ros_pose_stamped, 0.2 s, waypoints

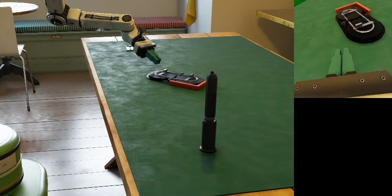R 765 49 36, 46 -77 -44, -86 -52 0, 6. Base. Camera 336 -1912 578, 18 92 -34, 98 -19 0
pose: {position: {x: 0.7652, y: 0.0493, z: 0.0363}, orientation: {x: 0.738, y: -0.416, z: 0.461, w: 0.263}}
gripper: {position: 0.0060}
base: {forward: 0.0000, left: 0.0000, turn_left: 0.000}

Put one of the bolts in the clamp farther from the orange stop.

pose: {position: {x: 0.7645, y: 0.0396, z: 0.0509}, orientation: {x: 0.768, y: -0.450, z: 0.392, w: 0.230}}
gripper: {position: 0.0049}
